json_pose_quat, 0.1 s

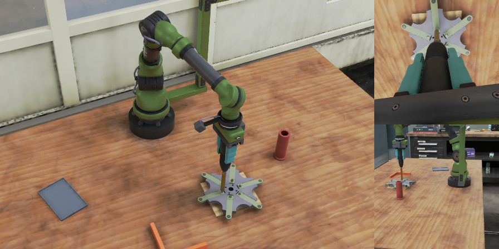R 415 60 201, 1 0 -100, -100 0 -1, 36. Camera 1294 -541 1290, -65 35 -68, 45 89 3
{"arm": {"position": [0.415, 0.060, 0.201], "rotation": [0.001, -0.706, 0.708, -0.003], "gripper": 0.036}}

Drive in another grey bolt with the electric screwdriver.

{"arm": {"position": [0.415, 0.060, 0.200], "rotation": [0.000, -0.706, 0.708, -0.002], "gripper": 0.025}}
